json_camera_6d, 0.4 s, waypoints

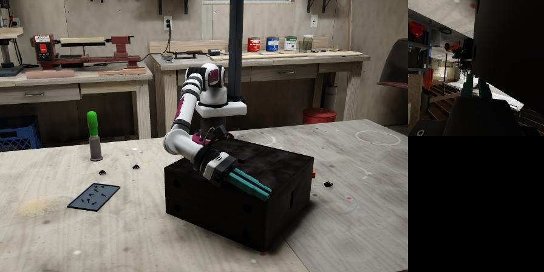R 135 129 824, 83 47 -30, 47 -31 82, 10. Camera 553, 0 -94 -34
{"arm": {"position": [0.135, 0.129, 0.824], "rotation": [-0.293, 0.827, 0.481, 0.471, -0.313, 0.825], "gripper": 0.010}}

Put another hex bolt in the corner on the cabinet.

{"arm": {"position": [0.134, 0.118, 0.822], "rotation": [-0.298, 0.823, 0.484, 0.474, -0.313, 0.823], "gripper": 0.010}}
